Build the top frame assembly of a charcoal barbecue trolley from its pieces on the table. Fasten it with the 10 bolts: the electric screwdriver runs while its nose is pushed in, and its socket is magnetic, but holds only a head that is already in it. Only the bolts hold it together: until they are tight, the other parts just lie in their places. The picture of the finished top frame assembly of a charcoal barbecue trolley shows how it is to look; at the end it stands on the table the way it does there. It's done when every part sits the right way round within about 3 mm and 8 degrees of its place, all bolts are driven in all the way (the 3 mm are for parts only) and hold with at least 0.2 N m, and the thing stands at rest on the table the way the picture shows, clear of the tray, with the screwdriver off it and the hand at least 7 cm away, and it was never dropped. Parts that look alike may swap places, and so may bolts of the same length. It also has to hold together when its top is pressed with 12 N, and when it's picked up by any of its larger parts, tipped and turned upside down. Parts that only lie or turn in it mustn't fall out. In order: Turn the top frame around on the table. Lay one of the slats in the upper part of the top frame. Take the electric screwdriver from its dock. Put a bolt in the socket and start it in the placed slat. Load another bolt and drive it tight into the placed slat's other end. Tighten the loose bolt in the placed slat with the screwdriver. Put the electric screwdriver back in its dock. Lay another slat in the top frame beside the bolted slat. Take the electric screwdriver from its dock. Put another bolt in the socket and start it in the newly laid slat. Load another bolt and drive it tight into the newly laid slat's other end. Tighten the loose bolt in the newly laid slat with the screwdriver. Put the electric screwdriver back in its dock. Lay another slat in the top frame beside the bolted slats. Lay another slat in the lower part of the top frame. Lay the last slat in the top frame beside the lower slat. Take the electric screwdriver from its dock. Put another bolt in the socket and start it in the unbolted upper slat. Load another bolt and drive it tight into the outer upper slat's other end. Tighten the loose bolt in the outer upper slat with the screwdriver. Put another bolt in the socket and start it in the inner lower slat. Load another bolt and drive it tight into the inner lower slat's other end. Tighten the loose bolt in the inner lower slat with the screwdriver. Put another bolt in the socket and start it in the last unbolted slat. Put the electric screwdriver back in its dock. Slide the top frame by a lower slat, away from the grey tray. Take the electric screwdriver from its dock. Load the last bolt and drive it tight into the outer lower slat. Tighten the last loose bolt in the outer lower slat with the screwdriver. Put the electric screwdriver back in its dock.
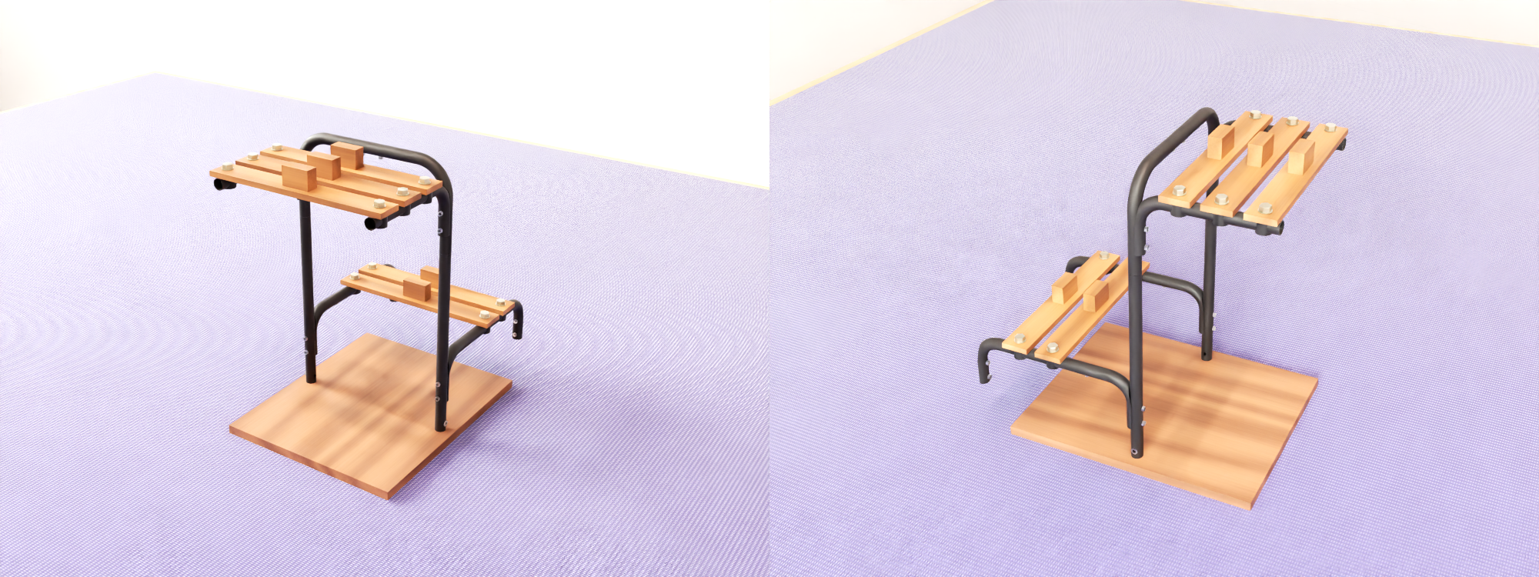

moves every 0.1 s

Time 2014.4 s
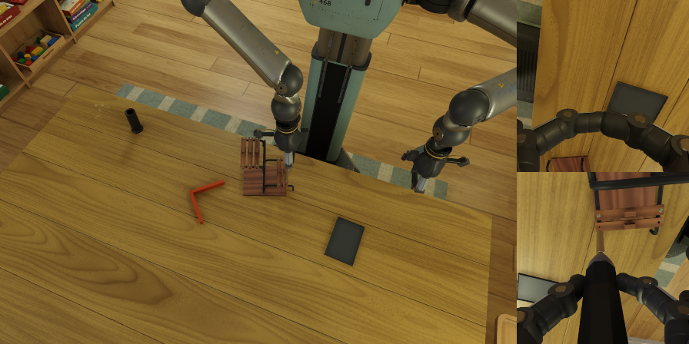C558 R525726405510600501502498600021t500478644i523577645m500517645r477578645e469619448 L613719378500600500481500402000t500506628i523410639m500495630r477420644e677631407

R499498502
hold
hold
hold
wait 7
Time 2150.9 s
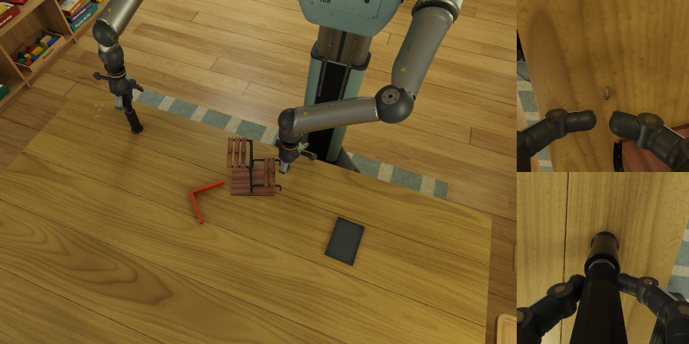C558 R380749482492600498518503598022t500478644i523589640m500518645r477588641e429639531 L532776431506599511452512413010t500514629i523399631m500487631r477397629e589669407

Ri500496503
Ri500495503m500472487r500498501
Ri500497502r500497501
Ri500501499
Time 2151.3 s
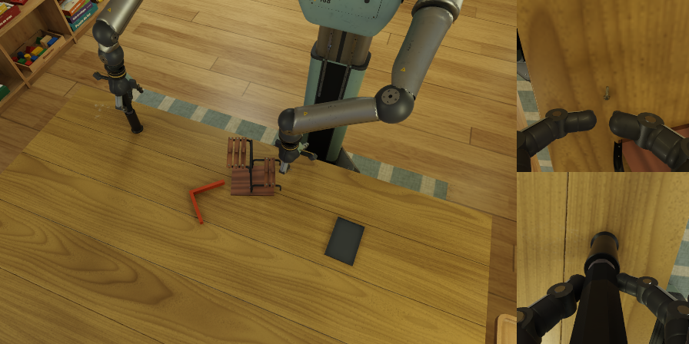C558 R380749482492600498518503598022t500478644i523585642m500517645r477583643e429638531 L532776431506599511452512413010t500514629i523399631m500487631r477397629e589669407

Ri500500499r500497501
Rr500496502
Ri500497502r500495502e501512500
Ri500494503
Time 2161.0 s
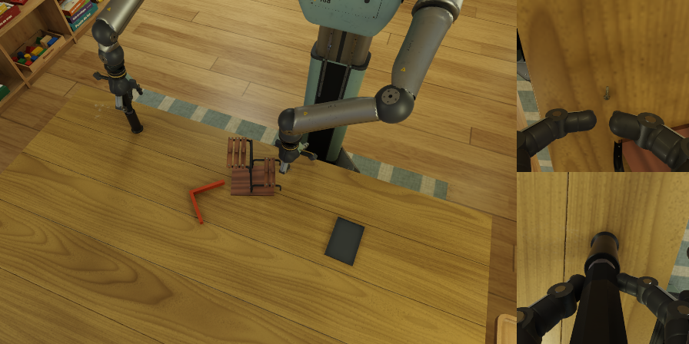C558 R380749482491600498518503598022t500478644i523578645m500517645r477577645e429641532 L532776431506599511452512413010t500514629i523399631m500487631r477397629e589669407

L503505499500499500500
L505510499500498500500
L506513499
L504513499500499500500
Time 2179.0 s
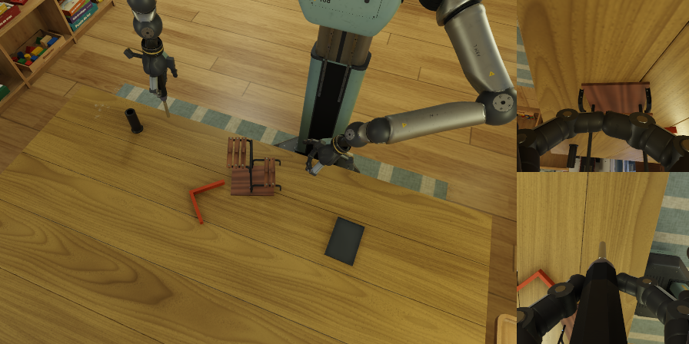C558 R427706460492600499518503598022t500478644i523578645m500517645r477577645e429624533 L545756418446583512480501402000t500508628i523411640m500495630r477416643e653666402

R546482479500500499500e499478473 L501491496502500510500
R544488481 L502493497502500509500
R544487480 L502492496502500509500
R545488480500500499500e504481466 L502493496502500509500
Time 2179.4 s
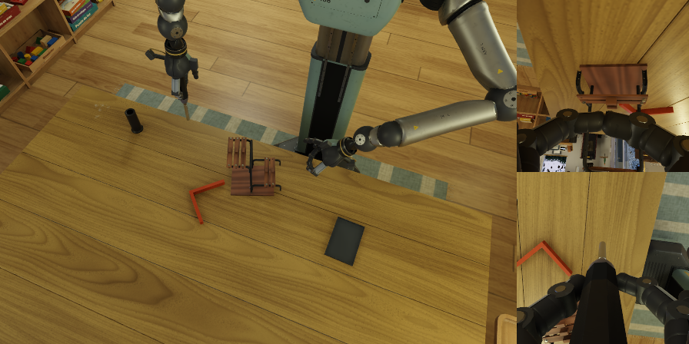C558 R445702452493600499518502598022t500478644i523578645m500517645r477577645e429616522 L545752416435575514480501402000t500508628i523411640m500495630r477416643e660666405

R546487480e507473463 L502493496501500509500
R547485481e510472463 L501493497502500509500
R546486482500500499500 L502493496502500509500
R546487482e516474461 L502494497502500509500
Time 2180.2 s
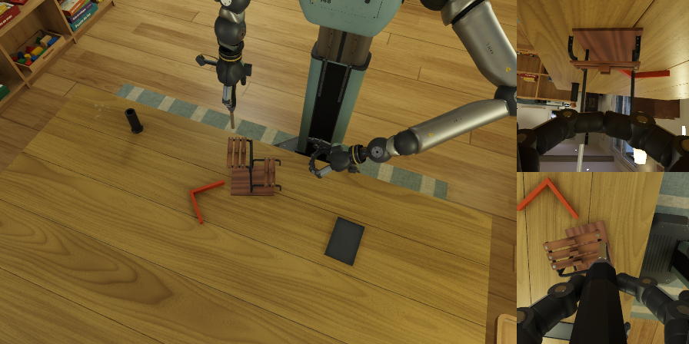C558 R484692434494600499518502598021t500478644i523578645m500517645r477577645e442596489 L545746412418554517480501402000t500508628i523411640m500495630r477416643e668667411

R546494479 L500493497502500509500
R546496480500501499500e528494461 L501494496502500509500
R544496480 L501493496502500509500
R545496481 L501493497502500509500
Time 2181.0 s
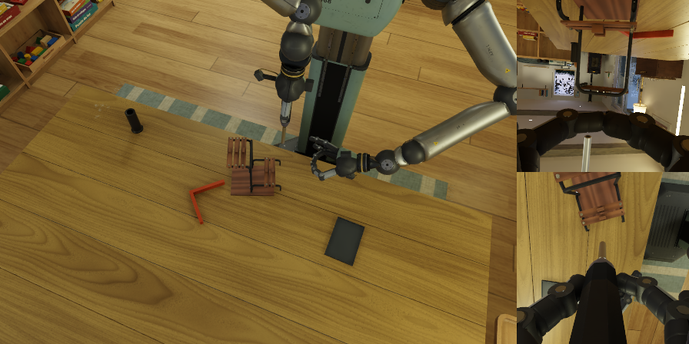C558 R524690417495600499519502598021t500478644i523578645m500517645r477577645e469591459 L545740408406529520480501402000t500508628i523411640m500495630r477416643e671670415

R544496481 L500494497502500509500
R540496482 L500493498502500509500
R535496485499500499500 L500493497502500509500
R526497489 L499493497501500509500
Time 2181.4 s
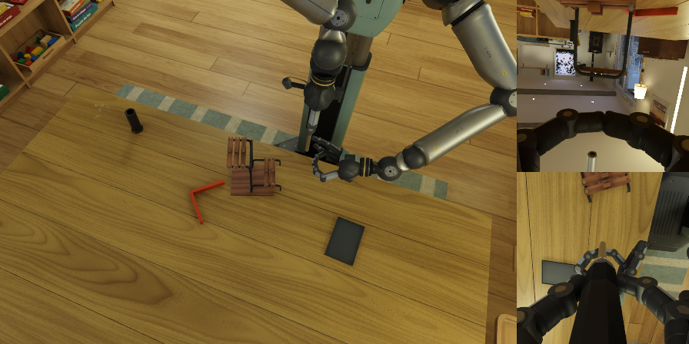C558 R541689409496600499520501598021t500478644i523578645m500517645r477577645e484592449 L545738406403516521479501402000t500508628i523411640m500495630r477416643e671673416

R518498493 L499493497501500509500
R509499497 L499493497502500508500
R503500500 L499493497502500507500
R500501502 L498495499501499506500
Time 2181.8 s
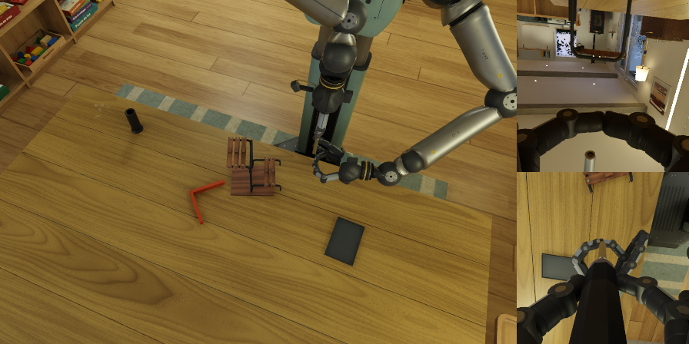C558 R545689407496600499520502598021t500478644i523578645m500517645r477577645e489592447 L545735404402504521479501402000t500508628i523411640m500495630r477416643e669676418

L498496499501499505500
L498497500500500504500
hold
L498498501500500501500
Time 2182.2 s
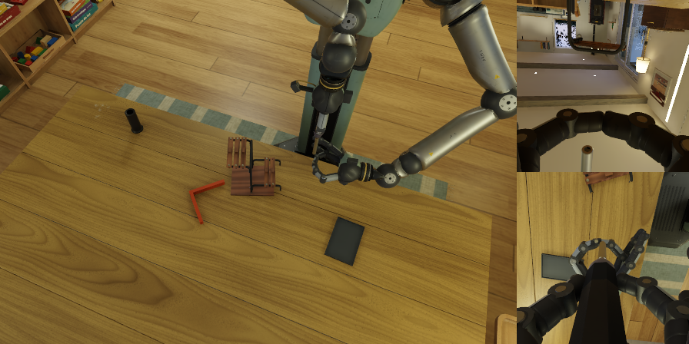C558 R545690408496600499519502598021t500478644i523578645m500517645r477577645e489593447 L544734404402500521479501402000t500508628i523411640m500495630r477416643e668679419

hold
L499499502
hold
hold
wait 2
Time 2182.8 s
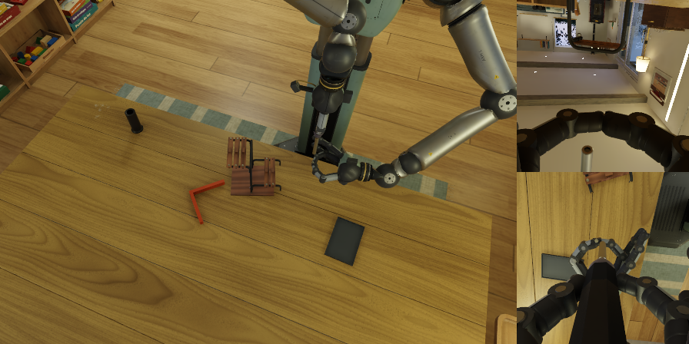C558 R545690408496600499520502598021t500478644i523578645m500517645r477577645e489593447 L544734404402499521479501402000t500508628i523411640m500495630r477416643e668679419

hold
hold
hold
hold
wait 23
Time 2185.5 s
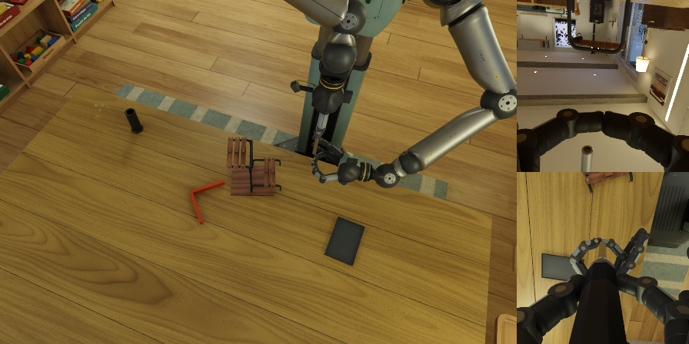C558 R545690408496600499520502598021t500478644i523578645m500517645r477577645e489593447 L544734404402499521479501402000t500507628i523410639m500495630r477416643e668679419

R500499502500501500500
R500499501500504500500
R500499501500509500500
R500499501501515500500e505497500
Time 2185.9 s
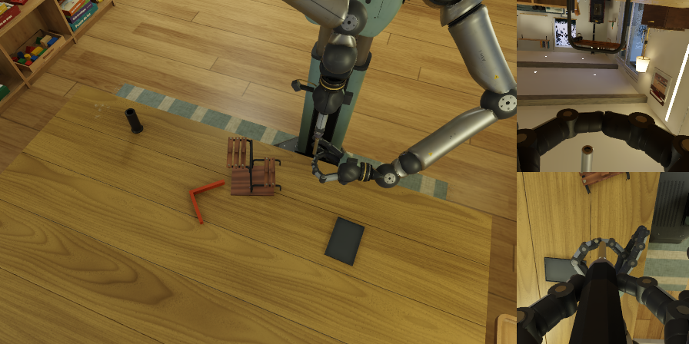C558 R545690408496600500529501596021t500478644i523578645m500517645r477577645e489593447 L544734404402499521479501402000t500507628i523410639m500495630r477416643e668679419

R500499501501518500500e508492501
R501499500500519500500
R501500501500518500500
R500500501500515500500
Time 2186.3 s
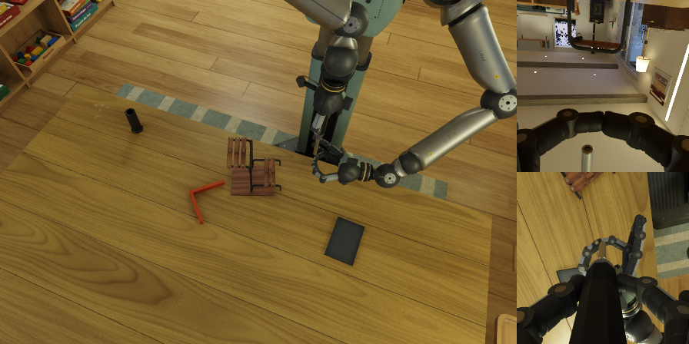C558 R545691407496600502554500584021t500478644i523578645m500517645r477577645e491592446 L544734404402499520480501402000t500507628i523410639m500495630r477416643e668679419

R499499501500510500500
hold
hold
hold
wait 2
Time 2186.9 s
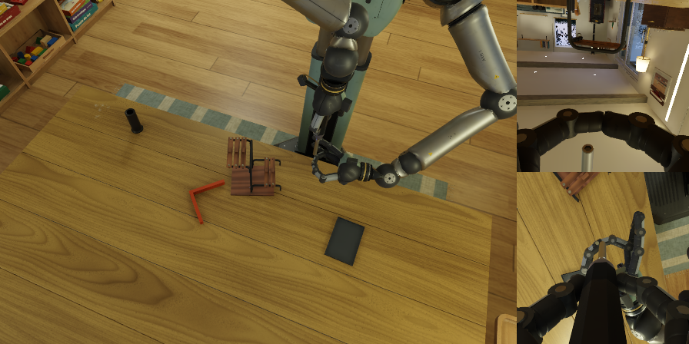C558 R545691407496600502559500581021t500478644i523578645m500517645r477577645e491593446 L544734404402499521479501402000t500507628i523410639m500495630r477416643e668679419

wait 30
R500499502
R499502500500501500500
R499505498
R499508496500502500500
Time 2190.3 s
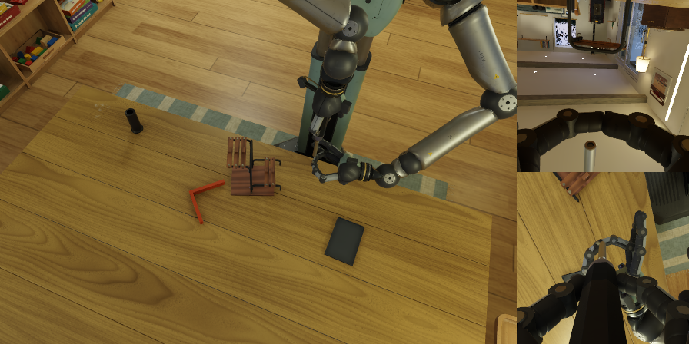C558 R545692406496600502559500581021t500478644i523578645m500517645r477577645e491594445 L544734404402499521479501402000t500507628i523410639m500495630r477416643e668679419

R499509495
R499507497500501500500
R499504499
R500502501
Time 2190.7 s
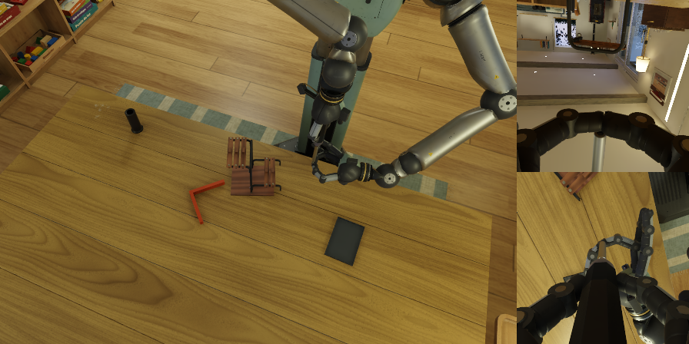C558 R545696404496600503561500579021t500478644i523578645m500517645r477577645e492597444 L544734404402499520479501402000t500507628i523410639m500495630r477416643e668679419

R500501502
R499501502
R499501502
hold
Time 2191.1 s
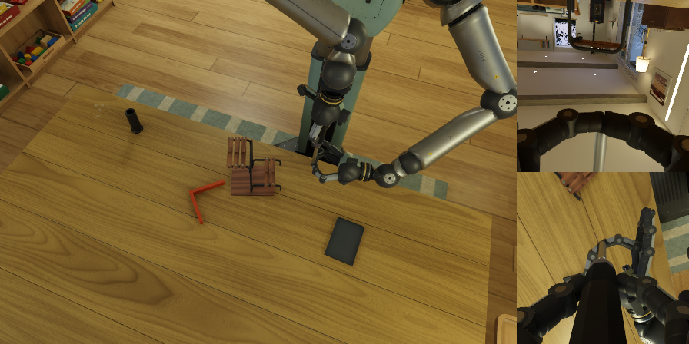C558 R545697404496600503561500579021t500478644i523578645m500517645r477577645e492598444 L544734404402499520480501402000t500507628i523410639m500495630r477416643e668679419

R499500502
R499500502
hold
hold
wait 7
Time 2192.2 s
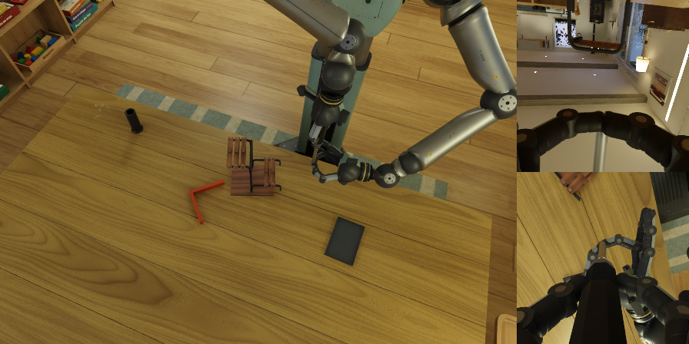C558 R545697404496600503561500580021t500478644i523578645m500517645r477577645e492598444 L544734404402499521479501402000t500507628i523410639m500495630r477416643e668679419

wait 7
R498499501
hold
hold
R499499502500496500500e504497500
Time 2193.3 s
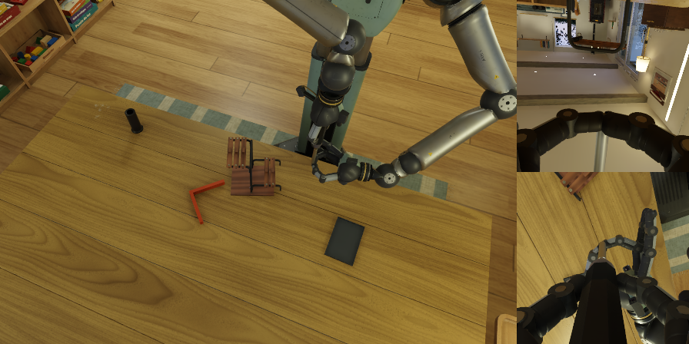C558 R545698404496600503560500580021t500478644i523578645m500517645r477577645e492598444 L544734404402499521479501402000t500507628i523410639m500495630r477416643e668679419

R500499502500491500500
R500498502499492500500
R500498503499496500500
R499498502500503500500
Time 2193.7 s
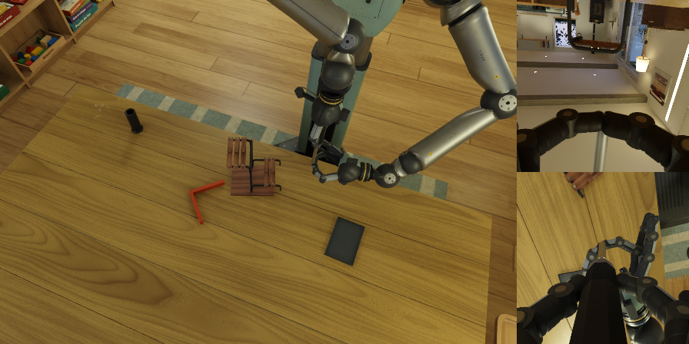C558 R545698404496600502553501585021t500478644i523578645m500517645r477577645e492596444 L544734404402499520480501402000t500507628i523410639m500495630r477416643e668679419

R498498501500510500500
R499499501500513500500
R499499501500513500500
R499498501500510500500
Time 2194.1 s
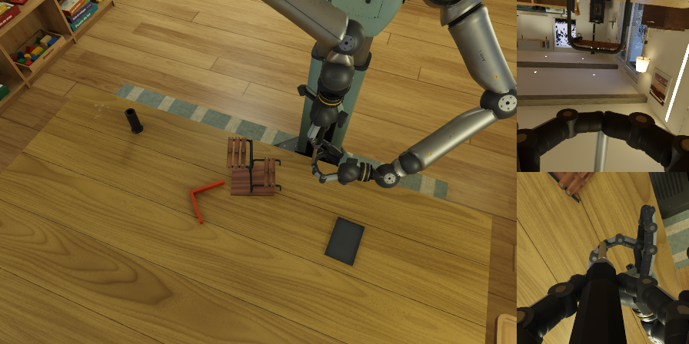C558 R545698404496600503567500574021t500479644i523578645m500517645r477577645e491598444 L544734404402499521479501402000t500507628i523410639m500495630r477416643e668679419

hold
R500498502500497500500
R499499502500490500500
R499499502500491501500
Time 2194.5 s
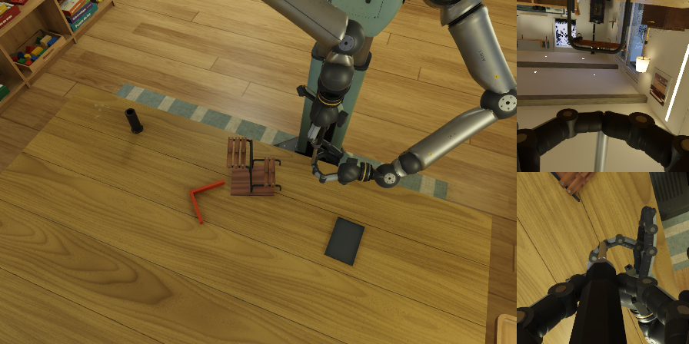C558 R544698404496600503562500578021t500479644i523578645m500517645r477577645e491598444 L544734404402499521479501402000t500507628i523410639m500495630r477416643e668679419

hold
hold
R499498502
hold
hold
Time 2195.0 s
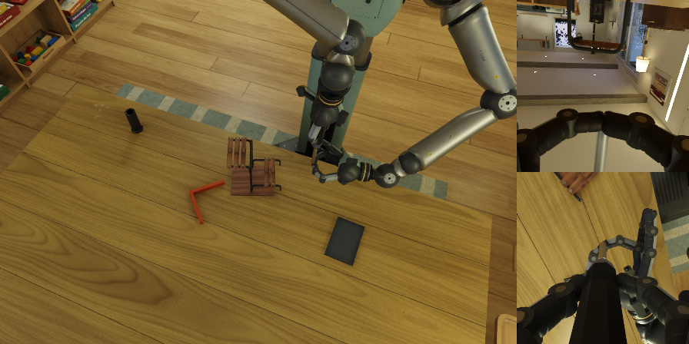C558 R544698404496600503561500579021t500479644i523578645m500517645r477577645e492598444 L544734404402499521479501402000t500507628i523410639m500495630r477416643e668679419

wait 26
Rm500471485
hold
hold
hold
hold
hold
hold
R499497502
R499495502
R499493502
R499491502
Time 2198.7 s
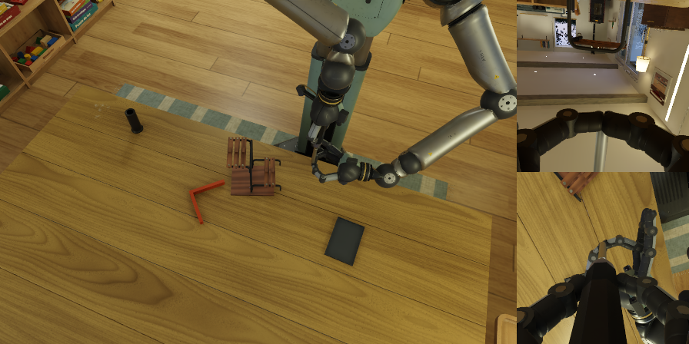C558 R544697404496600503561500579021t500479644i523578645m500517645r477577645e492597444 L544733404402499521479501402000t500508628i523410639m500495630r477416643e668679419

R500486505
R500483508
R501485510 Lt500498499m500504497
R501488509 Li500499499r500501500
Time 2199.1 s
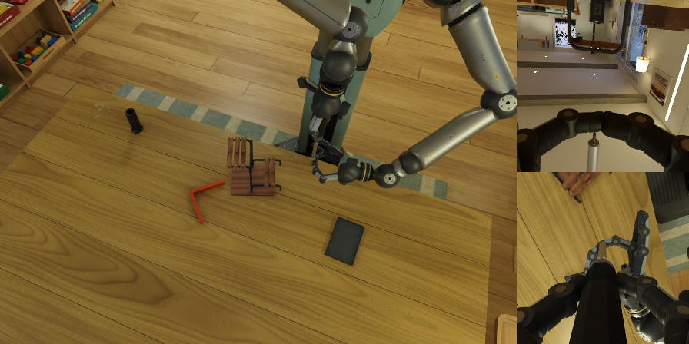C558 R545691406496600502561501579021t500479644i523578645m500517645r477577645e491594446 L544734404402499520480501402000t500507628i523410639m500496630r477416643e668679419

R499501499
Li500499499r500502501
Lr500503501
Li500497498
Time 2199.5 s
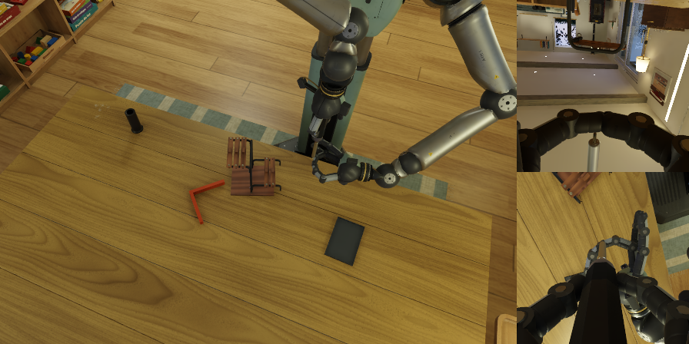C558 R545692406496600503561501579021t500479644i523578645m500517645r477577645e491594445 L544734404402499520480501402000t500507628i523413642m500496630r477418643e668679419

R499498503
hold
hold
hold
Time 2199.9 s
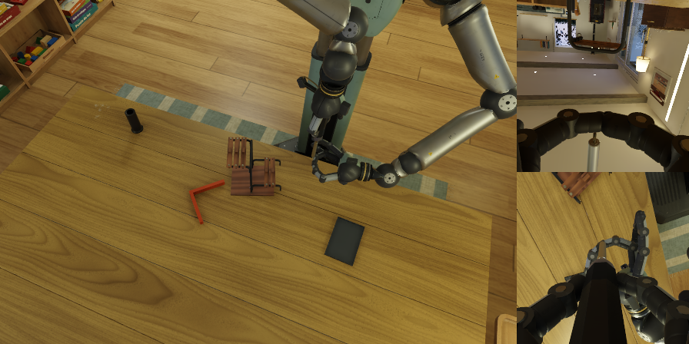C558 R545692406496600503561501579021t500479644i523578645m500517645r477577645e491594445 L544734404402499521479501402000t500507628i523412641m500496630r477420644e668679419

hold
hold
R500497503
R501495504e503493502
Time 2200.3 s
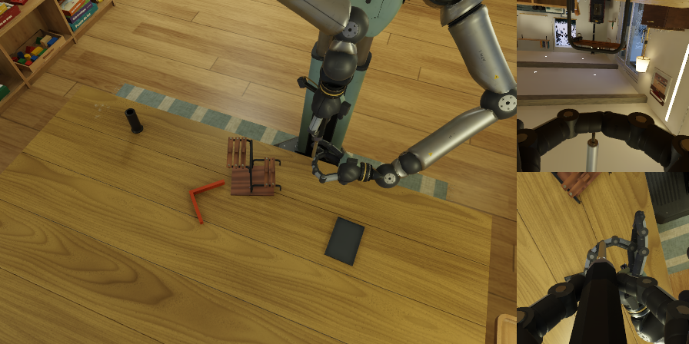C558 R545692406496600503561501579021t500479644i523578645m500517645r477577645e491594445 L544734404402499521479501402000t500507628i523412641m500496630r477420644e668679419

R502493505e504489504
R502492506e504489505
R501494505
hold
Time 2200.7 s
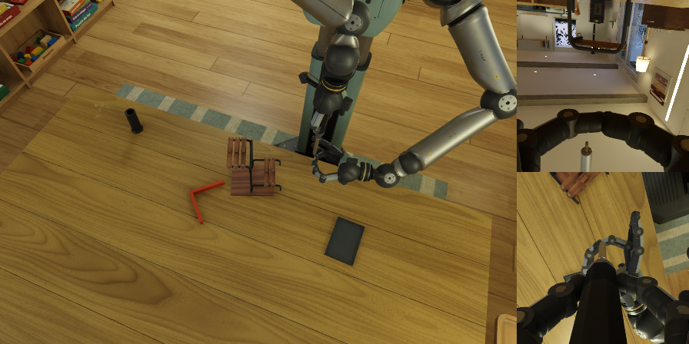C558 R546689408495600503561501579021t500479644i523578645m500517645r477577645e492590447 L544734404402499521479501402000t500507628i523412641m500496630r477420644e668679419

R499498502
hold
hold
hold
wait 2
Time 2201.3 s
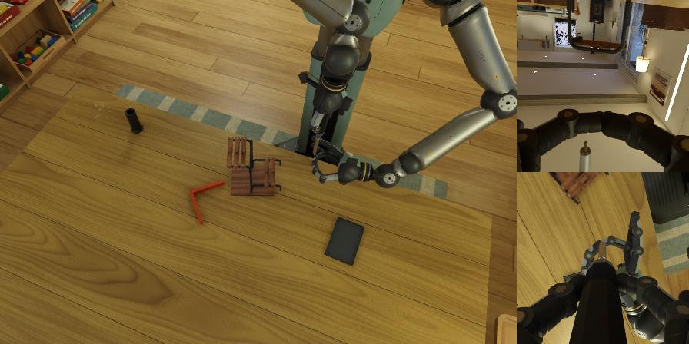C558 R545689408496600503561501579021t500479644i523578645m500517645r477577645e492590447 L544734404402499521479501402000t500507628i523412641m500496630r477420644e668679419

hold
hold
hold
hold
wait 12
